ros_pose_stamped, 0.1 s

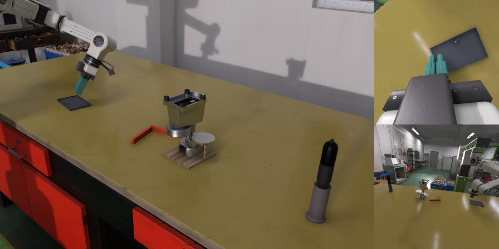R 608 -22 838, -48 21 -85, 40 92 0, 6. Base. Camera -122 -1290 1346, 67 61 -43, 67 -74 2
pose: {position: {x: 0.6080, y: -0.0219, z: 0.8376}, orientation: {x: -0.197, y: -0.943, z: -0.056, w: 0.264}}
gripper: {position: 0.0060}
base: {forward: 0.0000, left: 0.0000, turn_left: 0.000}

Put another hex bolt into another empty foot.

pose: {position: {x: 0.6094, y: -0.0693, z: 0.8549}, orientation: {x: -0.224, y: -0.956, z: -0.041, w: 0.183}}
gripper: {position: 0.0000}
